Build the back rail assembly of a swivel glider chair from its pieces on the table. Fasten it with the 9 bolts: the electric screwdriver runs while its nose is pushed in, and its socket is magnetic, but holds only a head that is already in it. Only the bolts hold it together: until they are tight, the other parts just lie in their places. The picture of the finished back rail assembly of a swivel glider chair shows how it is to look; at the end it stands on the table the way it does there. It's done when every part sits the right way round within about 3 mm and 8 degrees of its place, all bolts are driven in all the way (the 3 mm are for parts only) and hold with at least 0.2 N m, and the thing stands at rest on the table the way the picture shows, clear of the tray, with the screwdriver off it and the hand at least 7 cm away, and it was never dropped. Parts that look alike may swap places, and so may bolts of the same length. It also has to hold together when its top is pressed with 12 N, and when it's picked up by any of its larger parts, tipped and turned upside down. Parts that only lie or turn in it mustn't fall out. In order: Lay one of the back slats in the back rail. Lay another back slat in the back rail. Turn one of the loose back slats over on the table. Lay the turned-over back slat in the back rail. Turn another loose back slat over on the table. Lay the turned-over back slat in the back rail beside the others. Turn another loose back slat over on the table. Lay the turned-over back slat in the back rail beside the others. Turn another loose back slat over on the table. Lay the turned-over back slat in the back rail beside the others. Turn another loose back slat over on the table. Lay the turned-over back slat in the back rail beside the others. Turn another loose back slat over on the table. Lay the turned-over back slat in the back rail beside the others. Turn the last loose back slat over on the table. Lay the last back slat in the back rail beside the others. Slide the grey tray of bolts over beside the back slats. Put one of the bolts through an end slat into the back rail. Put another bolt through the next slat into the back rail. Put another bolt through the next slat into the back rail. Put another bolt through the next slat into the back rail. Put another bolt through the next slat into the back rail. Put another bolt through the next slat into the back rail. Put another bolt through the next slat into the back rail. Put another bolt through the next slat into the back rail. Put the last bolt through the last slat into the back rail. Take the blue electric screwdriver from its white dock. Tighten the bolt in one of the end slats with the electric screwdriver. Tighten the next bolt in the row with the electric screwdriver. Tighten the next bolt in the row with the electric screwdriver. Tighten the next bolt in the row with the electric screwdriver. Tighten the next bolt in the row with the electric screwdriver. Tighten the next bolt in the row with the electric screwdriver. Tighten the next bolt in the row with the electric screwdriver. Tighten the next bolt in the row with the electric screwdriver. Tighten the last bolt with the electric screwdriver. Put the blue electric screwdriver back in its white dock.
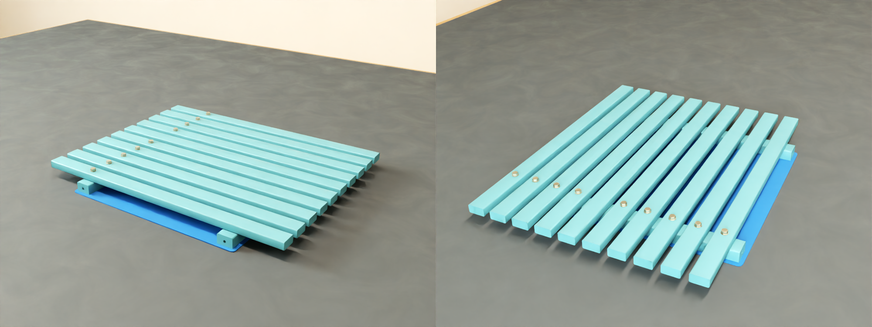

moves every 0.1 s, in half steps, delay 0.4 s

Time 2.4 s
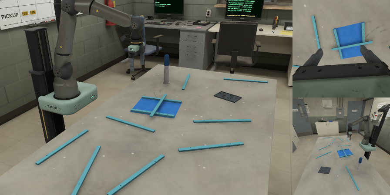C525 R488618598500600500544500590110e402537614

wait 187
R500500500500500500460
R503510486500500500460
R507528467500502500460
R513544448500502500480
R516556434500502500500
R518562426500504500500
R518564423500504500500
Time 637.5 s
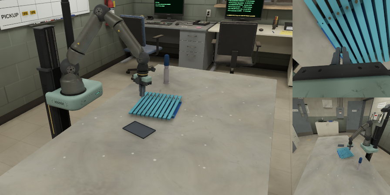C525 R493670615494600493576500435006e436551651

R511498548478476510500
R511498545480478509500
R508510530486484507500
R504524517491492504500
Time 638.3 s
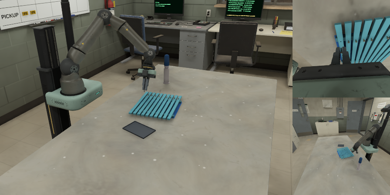C525 R497670636484590459594500465006e437560676

hold
hold
hold
hold
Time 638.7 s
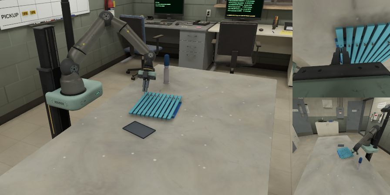C525 R497672637485589457594500467006e438562677

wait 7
R500502500
R499508498
R501512497
R502512499
R500510500
R498508501
hold
R500502500
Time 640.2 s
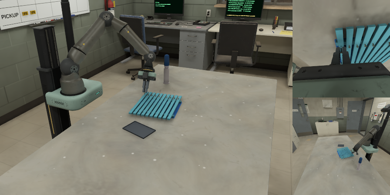C525 R497674636485589457594500467006e439563677

hold
hold
hold
hold
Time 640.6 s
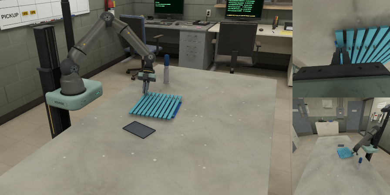C525 R497675636485589457594500467006e439564678

hold
hold
hold
hold
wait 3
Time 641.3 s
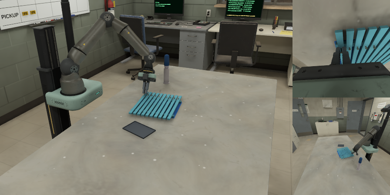C525 R497676636485589457594500467006e439564678

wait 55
R500502500
R500504500
R500504500
R500502500500500500514
R500502500500500500503
hold
hold
R500498500
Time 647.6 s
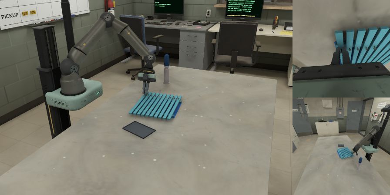C525 R497676636485589457594500467007e440564678

R500484500
R502464499
R504442507502500499500
R509424513503500498500
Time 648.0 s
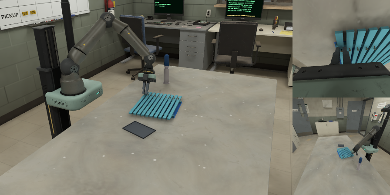C525 R497676636485589457594500467008e440565678

R511412517503500498500
R513408520504498499540
R516408523504498499540
R517410522506498498540
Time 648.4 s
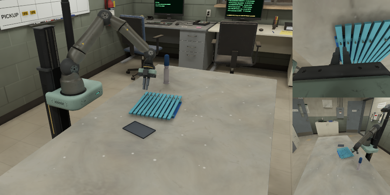C525 R498667637485589458594500467008e436561676

R520416530508498497500
R524420539511498498500
R535432551512496497500
R543446560517494496500
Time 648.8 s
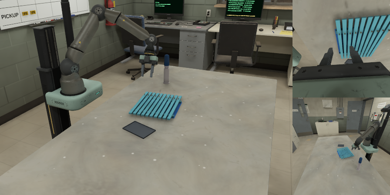C525 R501646642487591461595500468048e428552672

R549466573518494495500e521516510
R553484582520494494500
R554496584521494495500
R555498581523494494500
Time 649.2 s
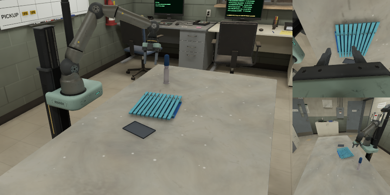C525 R507629652491595469596500471059e425549668

R553498582523492494500
R552494581523492494500
R544494565518496495500
R530494548513496498500
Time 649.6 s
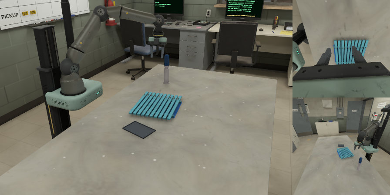C525 R519625670496599484597500476059e432554670

R516496528509498499500
hold
hold
hold
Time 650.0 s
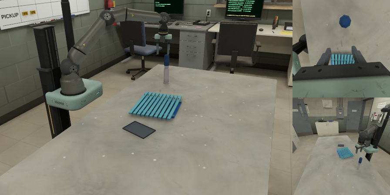C525 R529624686499600498598500480059e440561671

hold
hold
B500503500
B500515500
B500529500
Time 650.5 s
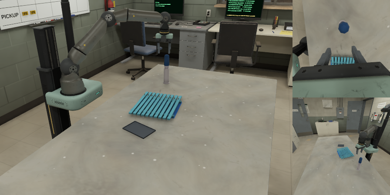C525 R531623688500600501598500481059e442562671

B499536500
B499532500
B500518500
hold
hold
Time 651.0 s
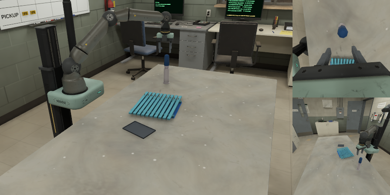C525 R533623694500600501598500481059e445562677

hold
hold
hold
hold
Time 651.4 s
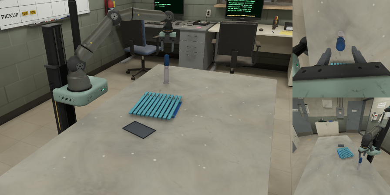C525 R537623702500600501598500481059e449562685

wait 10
R500502500500504500500
R499508498500512500500
R497514499500520500500
R497518499500526500500
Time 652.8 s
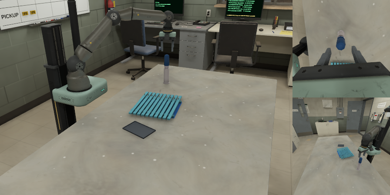C525 R537623702500600501598500481059e449562685

R497522499500528500500
R498526497500528500500
R498536497500522500500
R499550498500512500500
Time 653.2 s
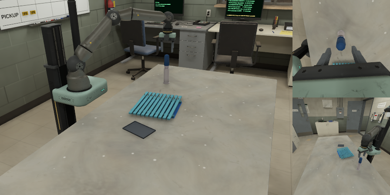C525 R537625702500600501596500472059e448562685

R500556500
R500556500
R500550500
R500544500
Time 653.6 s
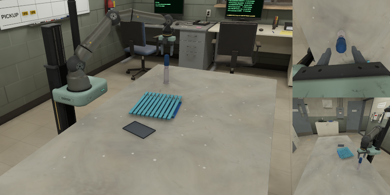C525 R536631701500600501589501454059e448563687

R500528500
R500510500
hold
R500500500500500500463
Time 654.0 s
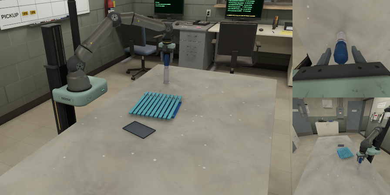C525 R536644701500600501588501452059e449565689

hold
hold
hold
hold
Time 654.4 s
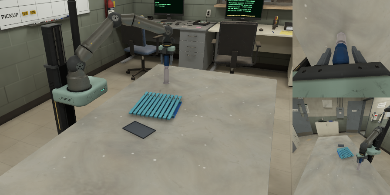C525 R536647701500600501588501452059e450566689

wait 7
R500498500
R500482500
R500458500
R500428500
R501412502
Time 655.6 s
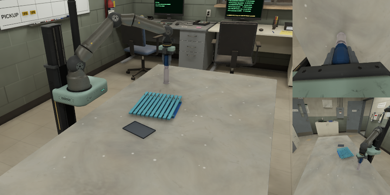C525 R536647701500600501588501452033e450566689

R500404500
R501404497
R504430471
R507464439500496500500
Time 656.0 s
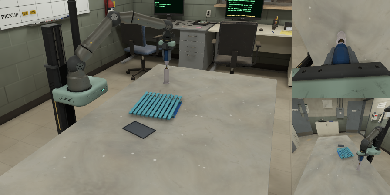C525 R536636701500600501588501452033e448564688

R511492416
R511508408500496500500
R513512405500494500500
R513508405500494500500e511498471
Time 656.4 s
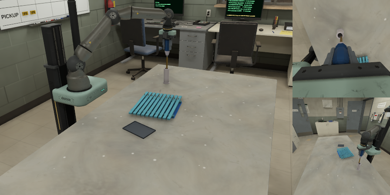C525 R537619697500600501588500453033e448561684

R513506405500496500500
R513508405500496500500
R512506403499494498500
R513506405499494498500
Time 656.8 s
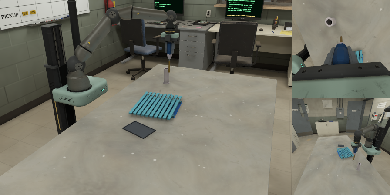C525 R540620676500600501590501456033e449559676

R513508405500496500500
R514512403500496500500
R513516405500494500500
R514520406
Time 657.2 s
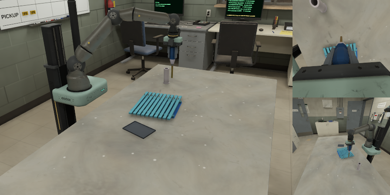C525 R543622654500600501592500460033e453559668

R513524409500496500500
R511528413500494500500
R508526430
R505520451499498498500
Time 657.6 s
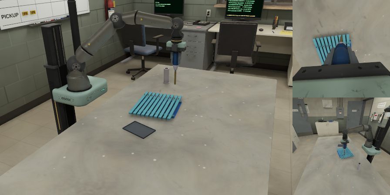C525 R546626633500600501593500463033e458562658

R502510474
hold
hold
hold
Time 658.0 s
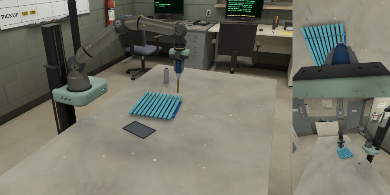C525 R548632615500600501594500466033e464568648

hold
hold
hold
hold
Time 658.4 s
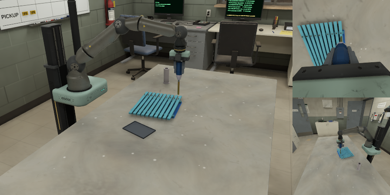C525 R548633613501600501594500467033e464569647

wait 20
R503506505
R505520514
R505530518
R503528512
R502520506
hold
hold
R500498500
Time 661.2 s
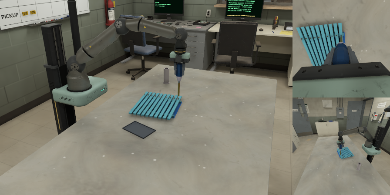C525 R549637616501600501594500467033e465570648

hold
hold
hold
hold
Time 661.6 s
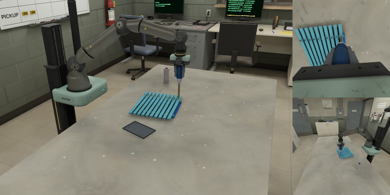C525 R550640617501600501594500467033e465570649

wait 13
R498500501
R498504501
R500506500
R500506500
R499506498
R498510501
R498512501
